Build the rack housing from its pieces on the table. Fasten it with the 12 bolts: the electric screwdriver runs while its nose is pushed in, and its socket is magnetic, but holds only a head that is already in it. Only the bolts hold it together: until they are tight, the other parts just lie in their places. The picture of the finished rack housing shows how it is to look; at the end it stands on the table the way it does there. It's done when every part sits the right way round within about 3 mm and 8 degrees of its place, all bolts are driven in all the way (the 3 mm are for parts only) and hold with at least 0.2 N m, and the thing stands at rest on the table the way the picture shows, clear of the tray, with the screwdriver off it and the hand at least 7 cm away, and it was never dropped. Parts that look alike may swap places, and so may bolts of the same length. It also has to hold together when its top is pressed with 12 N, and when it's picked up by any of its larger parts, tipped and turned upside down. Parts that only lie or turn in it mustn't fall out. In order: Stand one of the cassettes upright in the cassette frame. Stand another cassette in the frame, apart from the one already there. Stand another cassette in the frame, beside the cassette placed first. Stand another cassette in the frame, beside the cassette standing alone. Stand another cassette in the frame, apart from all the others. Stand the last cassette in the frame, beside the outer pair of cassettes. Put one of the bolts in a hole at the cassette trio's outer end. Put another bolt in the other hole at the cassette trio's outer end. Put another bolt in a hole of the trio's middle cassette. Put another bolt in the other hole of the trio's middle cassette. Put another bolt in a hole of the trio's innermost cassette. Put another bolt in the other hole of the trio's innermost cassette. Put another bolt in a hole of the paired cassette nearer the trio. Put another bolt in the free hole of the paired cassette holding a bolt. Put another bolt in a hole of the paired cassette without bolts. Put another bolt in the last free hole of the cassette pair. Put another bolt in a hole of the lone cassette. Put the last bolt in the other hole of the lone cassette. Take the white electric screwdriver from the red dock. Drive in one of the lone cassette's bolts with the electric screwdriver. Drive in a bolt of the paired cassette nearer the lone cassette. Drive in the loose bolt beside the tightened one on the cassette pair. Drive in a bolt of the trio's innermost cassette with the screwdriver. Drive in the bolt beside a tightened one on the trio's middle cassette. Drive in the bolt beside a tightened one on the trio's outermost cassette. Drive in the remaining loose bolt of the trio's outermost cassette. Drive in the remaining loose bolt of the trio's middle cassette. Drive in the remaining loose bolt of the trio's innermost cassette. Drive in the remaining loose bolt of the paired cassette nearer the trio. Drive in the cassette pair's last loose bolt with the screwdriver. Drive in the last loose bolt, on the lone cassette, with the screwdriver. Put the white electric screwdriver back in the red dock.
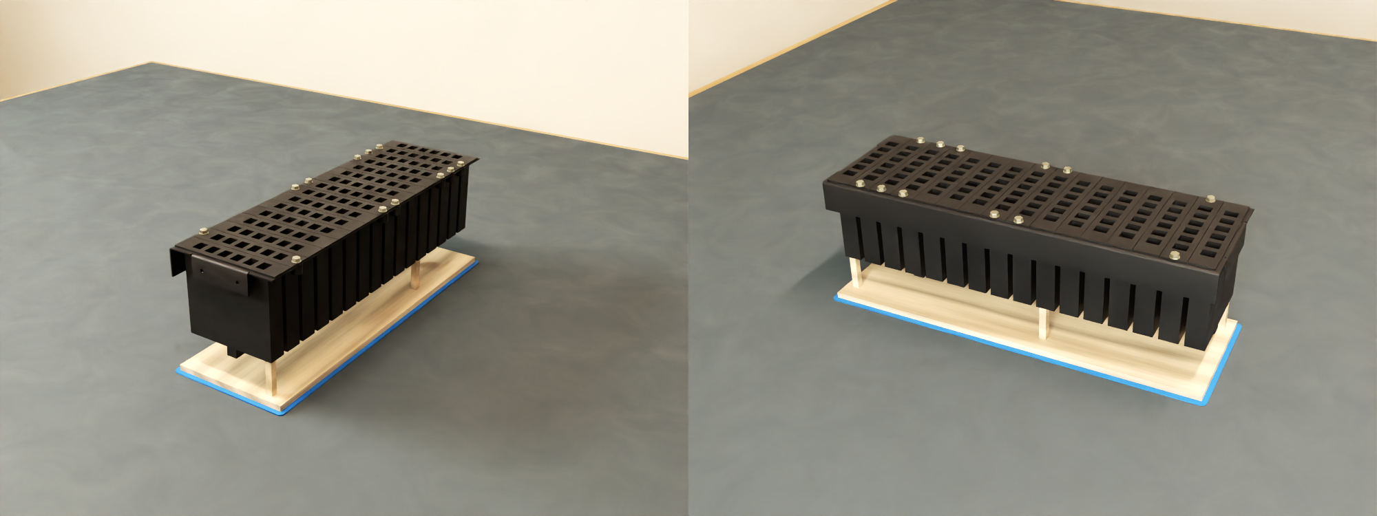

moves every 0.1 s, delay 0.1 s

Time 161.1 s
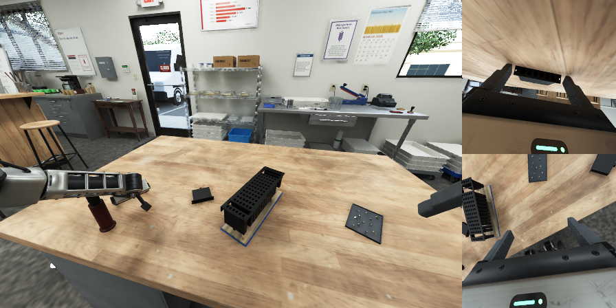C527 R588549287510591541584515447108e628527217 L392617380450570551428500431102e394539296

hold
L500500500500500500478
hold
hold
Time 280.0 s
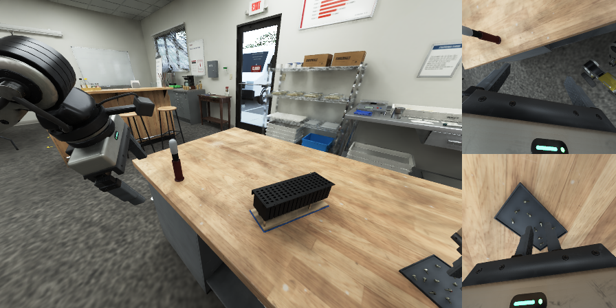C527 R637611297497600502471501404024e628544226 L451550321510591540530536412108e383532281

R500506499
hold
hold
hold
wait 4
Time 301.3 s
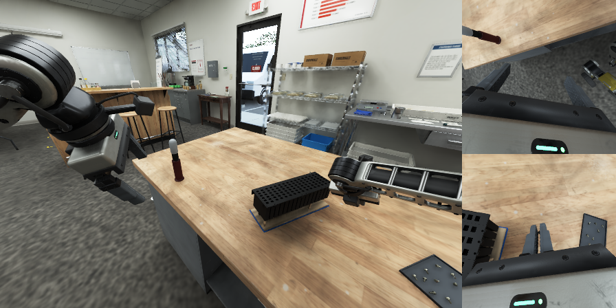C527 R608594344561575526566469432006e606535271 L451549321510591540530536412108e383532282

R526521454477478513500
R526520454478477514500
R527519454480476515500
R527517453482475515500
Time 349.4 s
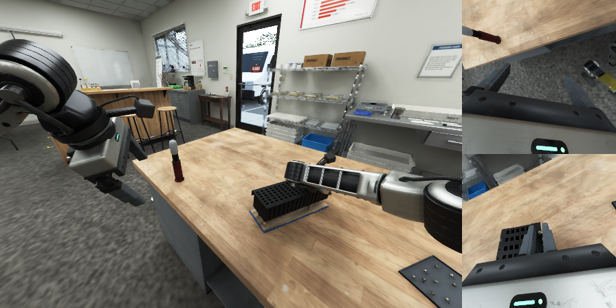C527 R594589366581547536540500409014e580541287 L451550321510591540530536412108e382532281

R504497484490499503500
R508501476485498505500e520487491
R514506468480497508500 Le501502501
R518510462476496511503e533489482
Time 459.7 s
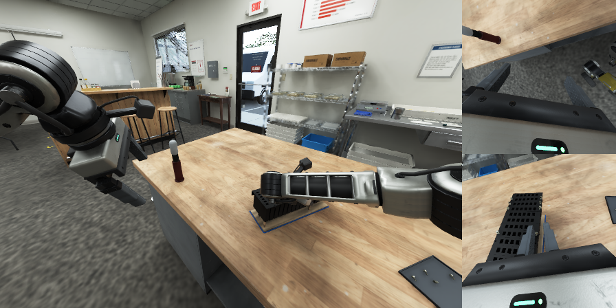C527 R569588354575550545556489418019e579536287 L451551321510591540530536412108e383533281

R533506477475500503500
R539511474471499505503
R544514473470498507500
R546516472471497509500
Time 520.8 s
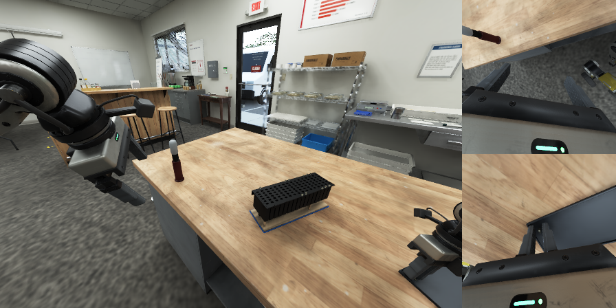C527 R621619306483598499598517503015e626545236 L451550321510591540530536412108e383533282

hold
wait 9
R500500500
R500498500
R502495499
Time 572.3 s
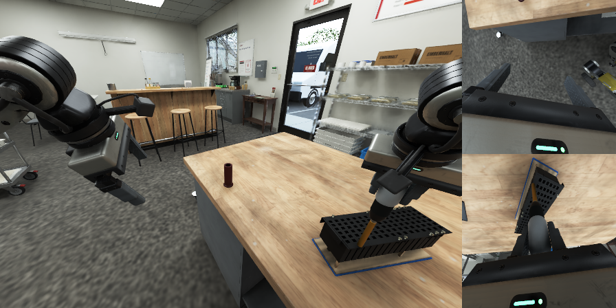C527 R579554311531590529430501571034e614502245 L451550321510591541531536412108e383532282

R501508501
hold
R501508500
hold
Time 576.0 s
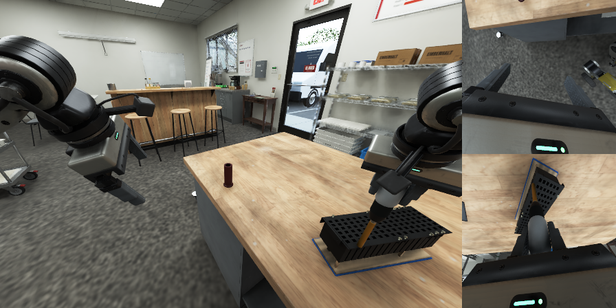C527 R579555311531590529430501571034e614502245 L451550321510591541531536412108e383532282

hold
hold
hold
hold
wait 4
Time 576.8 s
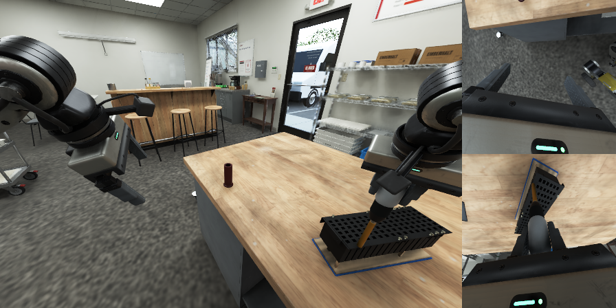C527 R579555311531590529430501571034e614502245 L451550321510591541531536412108e383532282

hold
hold
hold
hold
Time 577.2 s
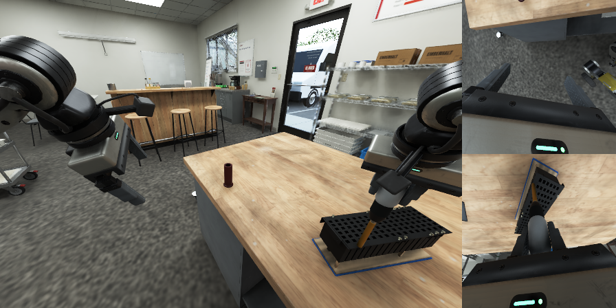C527 R579555311531590529430501571034e614502245 L451550321510591541531536412108e383532282

hold
hold
hold
hold
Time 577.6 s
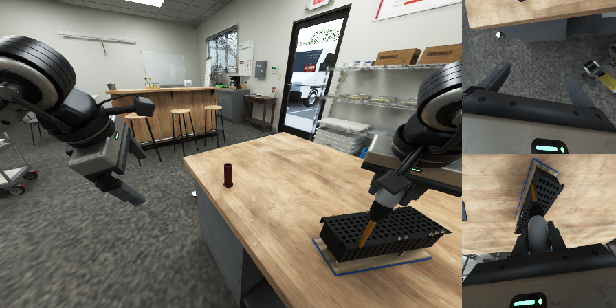C527 R579555311531590529430501571034e614502245 L451550321510591541531536412108e383532282

hold
hold
hold
hold
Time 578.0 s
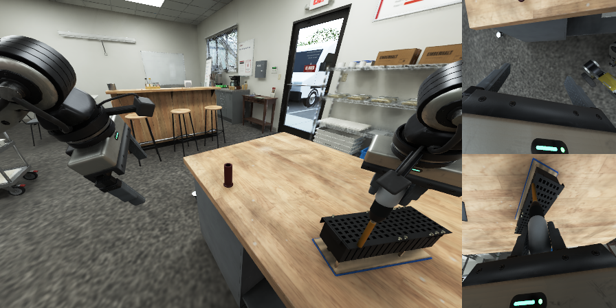C527 R579555311531590529430501571034e614502245 L451550321510591541531536412108e383532282

hold
hold
R501507501
R501506501
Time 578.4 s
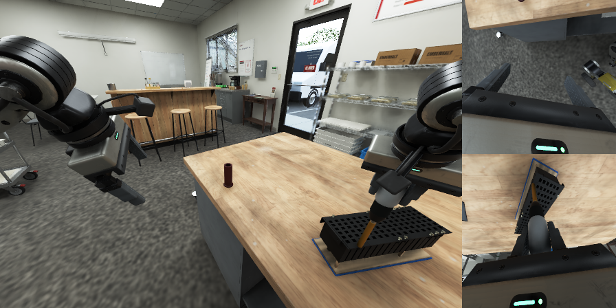C527 R579555311531590529430501571034e614502245 L451550321510591541531536412108e383532282

R501504500
R501500500
R501495500
R502492500e499495497
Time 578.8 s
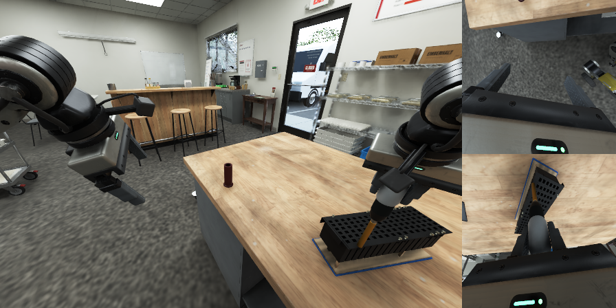C527 R580554311531591529430501571034e614502244 L451550321510591541531536412108e383532282

R506488501
R512485502
R518489503
R524492503
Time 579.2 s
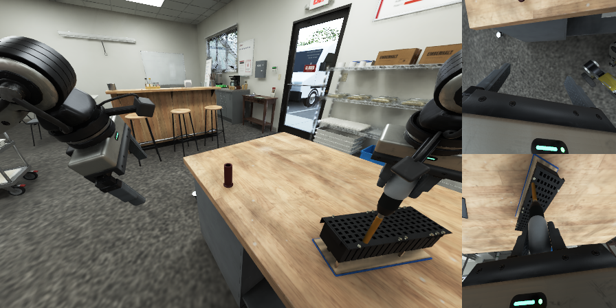C527 R583550312530591529430501571034e615502242 L451550321510591541531536412108e383532282

R530495503
R534497504
R535498505
R532499505
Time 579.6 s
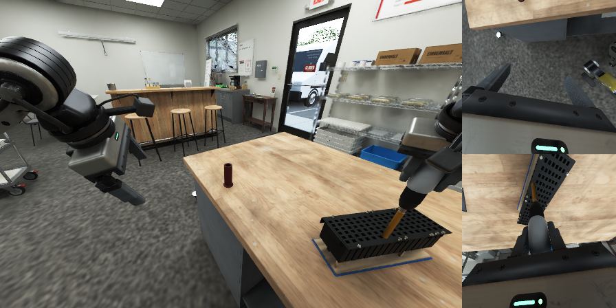C527 R596548314530591529430501571034e618505238 L451550321510591541531536412108e383532282

R527500504e504505492
R520501502
R513500501
R506500501
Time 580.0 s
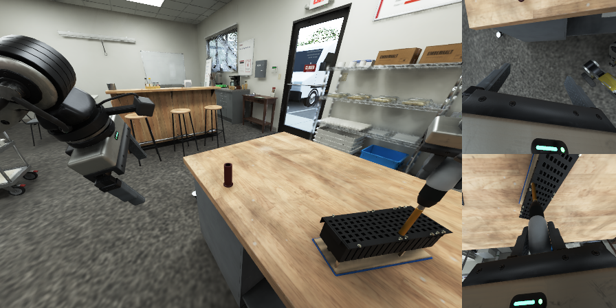C527 R606548315530591529430501571034e621508234 L451550321510591541531536412108e383532282

R503500501
hold
hold
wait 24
R503499501499500502500
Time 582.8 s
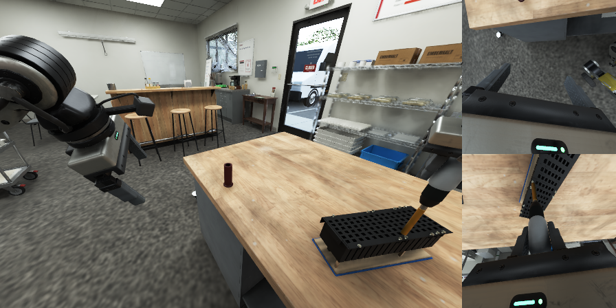C527 R608548315530591529430501571034e621508234 L451550321510591541531536412108e383532282

R508500502499500505500
R514501504498500509500
R518502504497500511500
R517502504497500510500
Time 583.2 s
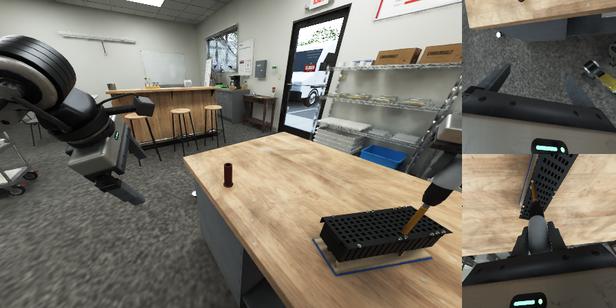C527 R612549317521594527430496571034e622510234 L451550321510591541531536412108e383532282

R513502503498500508500
R506503501
R500504500
R498505500
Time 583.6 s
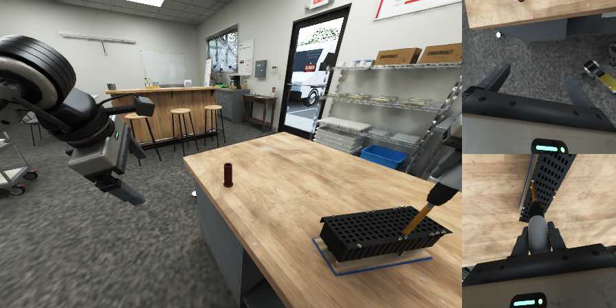C527 R616550318512596525430491571034e622512234 L451550321510591541531536412108e383532282

R498505500
R499504499
R499503499
R499503500
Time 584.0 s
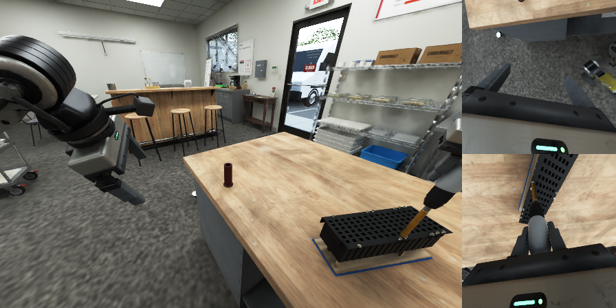C527 R616552318513596525430491571034e623513234 L451550321510591541531536412108e383532282

R499503500
R499503499
R499502499
R499503500499500501500
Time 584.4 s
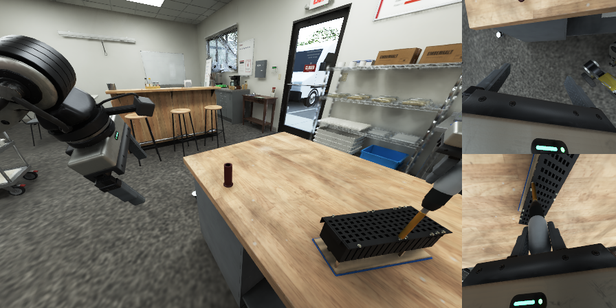C527 R615553318513596525430491571034e623513234 L451550321510591541531536412108e383532282

R499504500499500501500
hold
hold
hold
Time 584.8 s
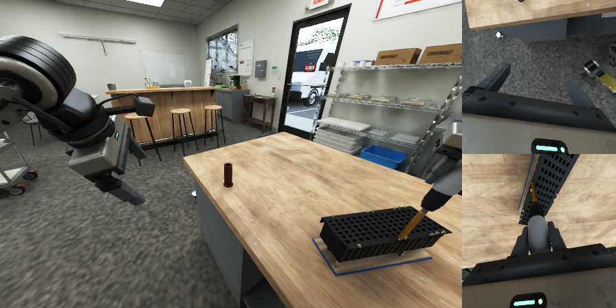C527 R615554318513596525430491571034e623513234 L451550321510591541531536412108e383532282

hold
R499504499
hold
hold
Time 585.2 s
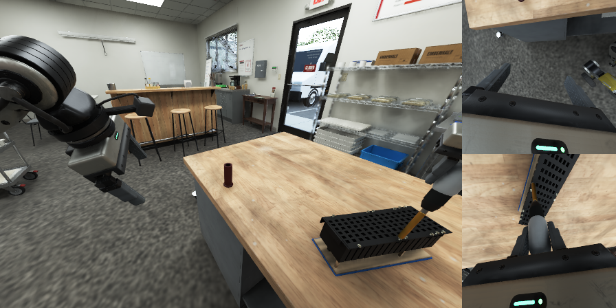C527 R615554318513596525430491571034e623513234 L451550321510591541531536412108e383532282

R498504499
hold
R497504500
R497504500500500499500
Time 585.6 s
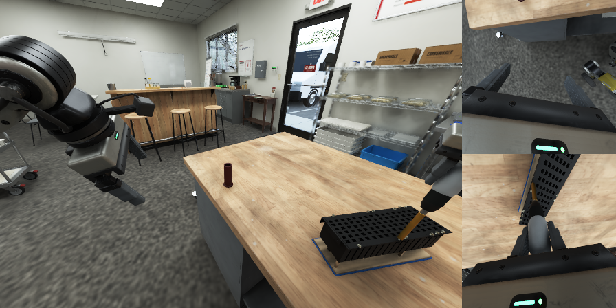C527 R615554317513596524430491571034e623513234 L451550321510591541531536412108e383532282

R494502499501500498500
R491502498502500495500
R489502497502500493500
R488502497502500492500e498494499
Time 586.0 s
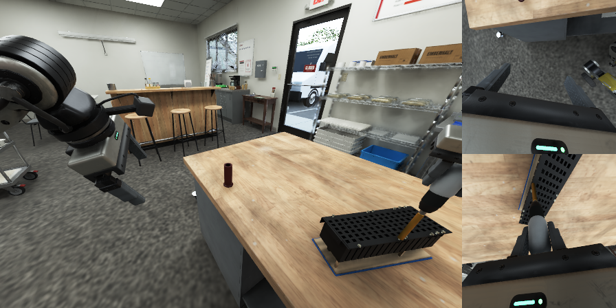C527 R613554317519595526430495571034e623513234 L451550321510591541531536412108e383532282

R488503498502500492500
R490504498502500494500
R493505498502500496500
R496506499501501498500
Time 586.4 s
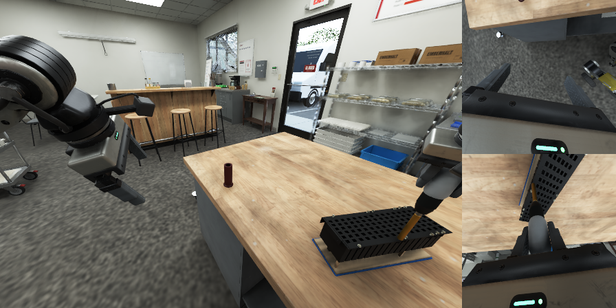C527 R608554316530591529429500571034e622510234 L451550321510591541531536412108e383532282

R499507500
hold
R501507500
R501508500
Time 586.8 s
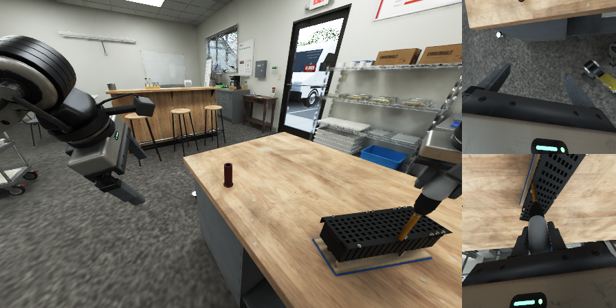C527 R608554315531590529430501571034e622510234 L451550321510591541531536412108e383532282

hold
hold
hold
hold
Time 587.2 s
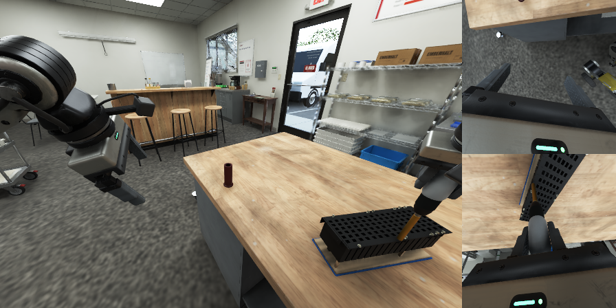C527 R608554315531590529430501571034e622510234 L451550321510591541531536412108e383532282

R501508500
hold
hold
hold
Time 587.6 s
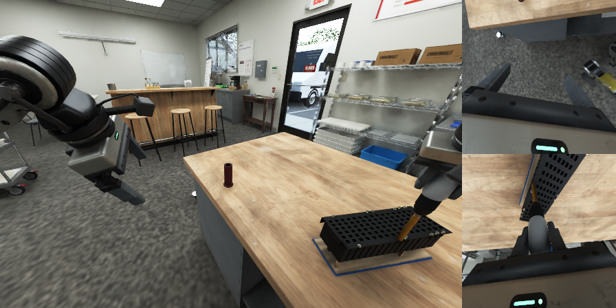C527 R608554315531590530430501571034e622510234 L451550321510591541531536412108e383532282

hold
hold
R501507501
hold
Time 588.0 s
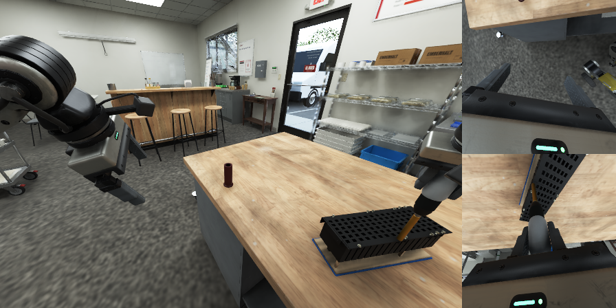C527 R608554315531590530430501571034e622511234 L451550321510591541531536412108e383532282

hold
hold
hold
R500507500
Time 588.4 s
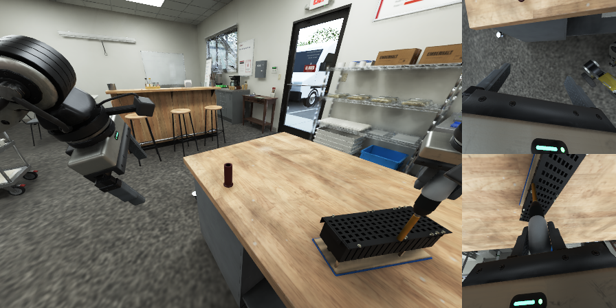C527 R608555315531590529430501571034e622510234 L451550321510591541531536412108e383532282

hold
hold
hold
hold
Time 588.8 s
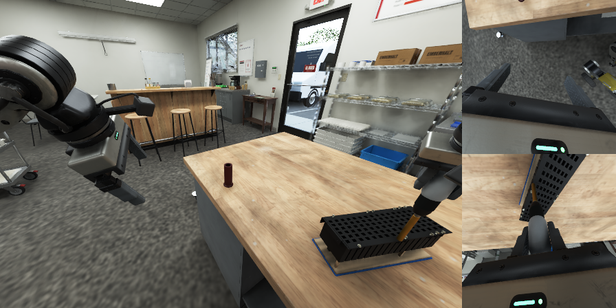C527 R607555315531590530429501571034e622510234 L451550321510591541531536412108e383532282

R501507500
hold
hold
hold
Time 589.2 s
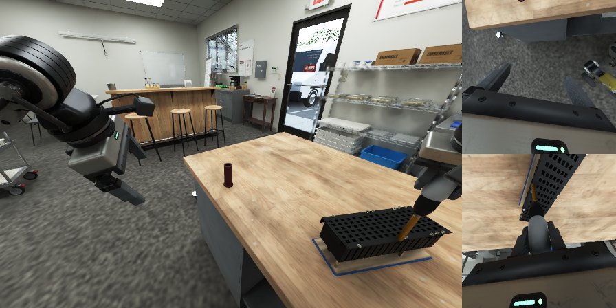C527 R608555315531590529430501571034e622511234 L451550321510591541531536412108e383532282

hold
hold
hold
hold
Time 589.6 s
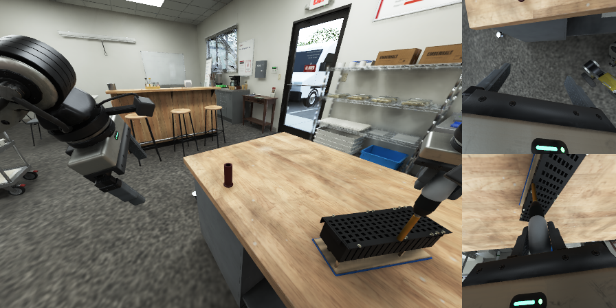C527 R608555315531590529430501571034e622511234 L451550321510591541531536412108e383532282

R501506500
R501505500
R501503500
R501500500
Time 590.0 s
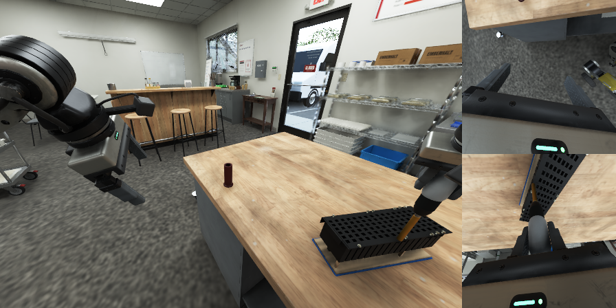C527 R608555315531590529430501571034e622511234 L451550321510591541531536412108e383532282

R501497500
R501494501499499501500
R502490503497499502500
R505486506495500503500
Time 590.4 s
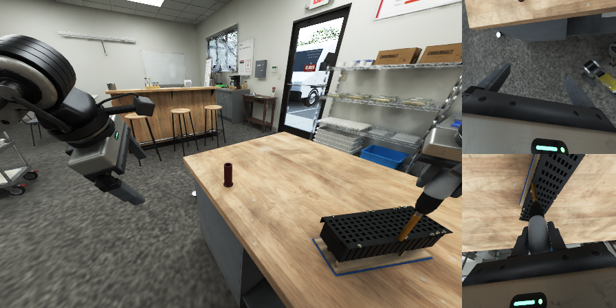C527 R608553315529591529429501571034e622510234 L451549321510591541531536412108e383532282

R509489509494500504500
R515494513493500505500
R517497514492500505500
R516500514492500505500
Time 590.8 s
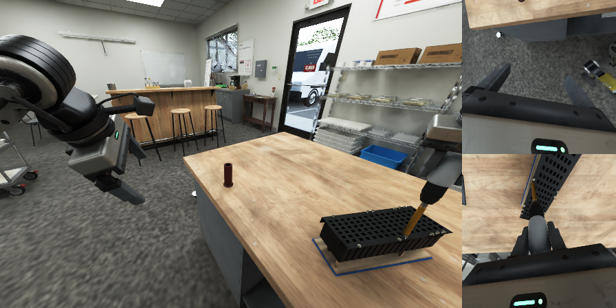C527 R613549320523595519429503571034e619508239 L451549321510591541531536412108e383532282

R513502512493500504500
R510502508495500502500
R506501504498500501500
R503500501
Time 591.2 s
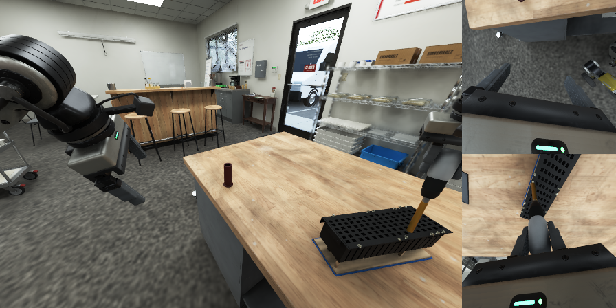C527 R618550324518598510429506570034e616508247 L451550321510591541531536412108e383532282

R501500500
hold
R500499500499500500500
R500499500
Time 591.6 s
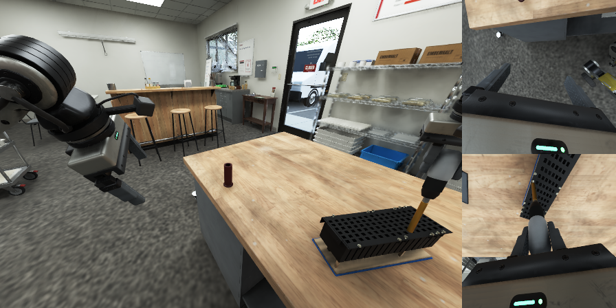C527 R618550324518598511429505570034e616508248 L451550321510591541531536412108e383532282

hold
hold
hold
hold
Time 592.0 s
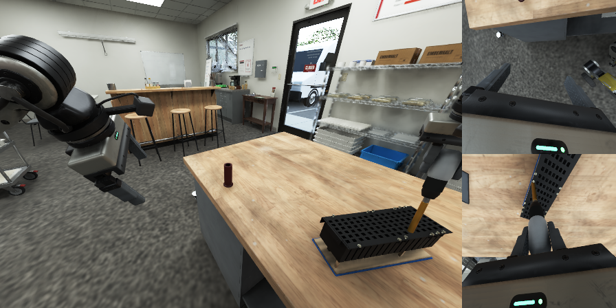C527 R618550325518598510429506570034e615508248 L451550321510591541531536412108e383532282

hold
hold
hold
hold
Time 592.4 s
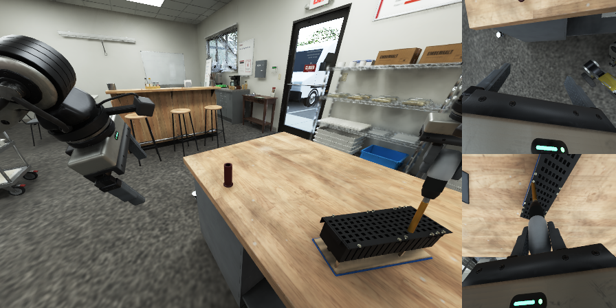C527 R618550325518598510429506570034e615508248 L451550321510591541531536412108e383532282

hold
hold
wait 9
R499500500
R496502501499500498500
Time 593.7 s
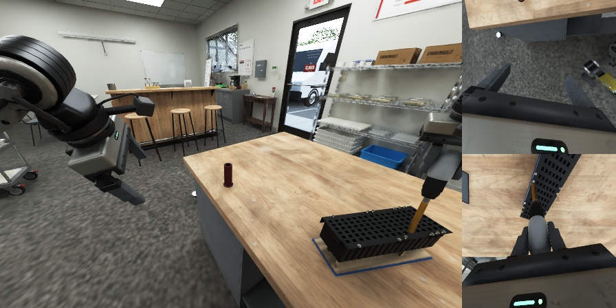C527 R618550325518598510429506570034e615508248 L451550321510591541531536412108e383532282

R495504501499500497500
R496504500
R499504499
R500504499
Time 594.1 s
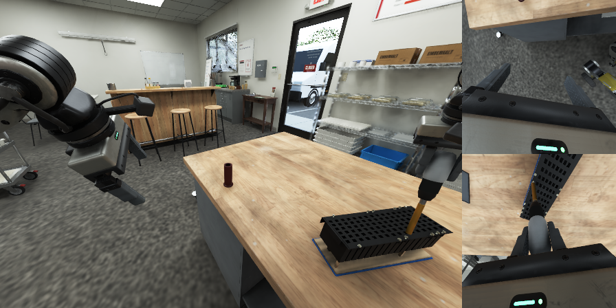C527 R617552325521597509429508570034e615508249 L451550321510591541531536412108e383532282

R499503499e500498499
R499502499
R499502500
R499503499
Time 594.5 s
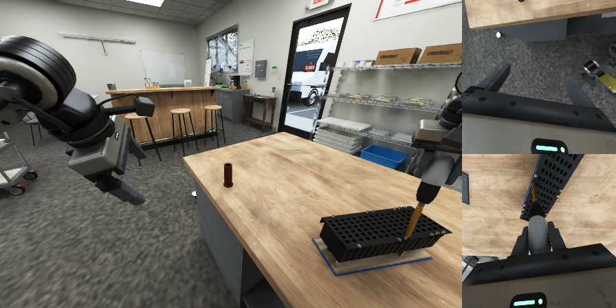C527 R617554324520597509429508570034e615508248 L451550321510591541531536412108e383532282

R499502499
R499503499
hold
R500504499
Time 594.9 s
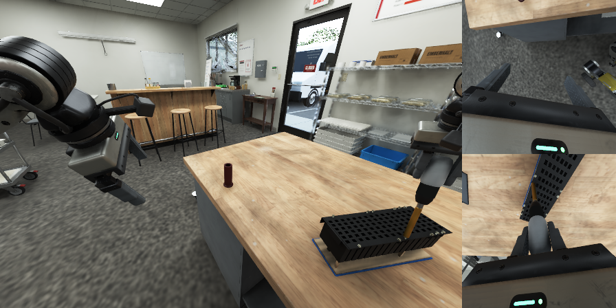C527 R616554324521597509429508570034e616508248 L451550321510591541531536412108e383532282

R500504499
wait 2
R500504499
hold
R500504498
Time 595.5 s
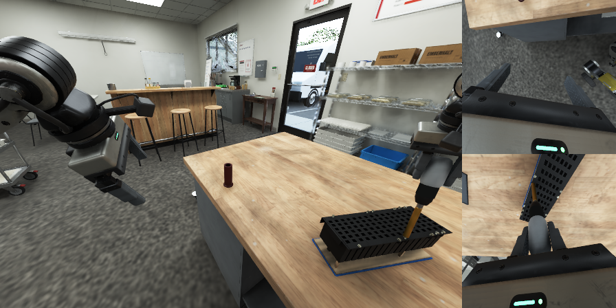C527 R616555324521597510429508570034e616509248 L451550321510591541531536412108e383532282

hold
hold
R500504498
R498504496501500499500
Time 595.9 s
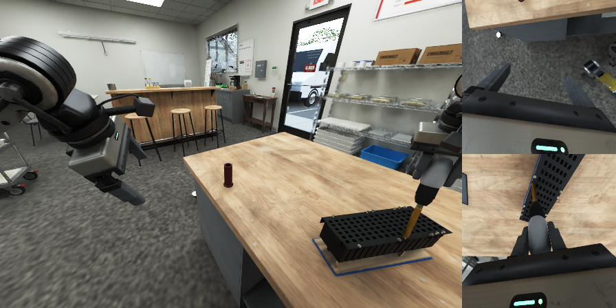C527 R616555324521597510429508570034e616509248 L451550321510591541531536412108e383532282

R497503493504500498500
R496503490506500497500
R495503488508500496500
R495503487509500496500
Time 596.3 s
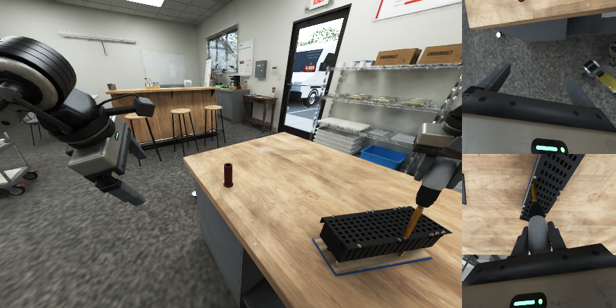C527 R615554322524596516429506571034e618509243 L451550321510591541531536412108e383532282

R495504488509500496500
R497506491506500497500
R498507494504500498500
R500509497
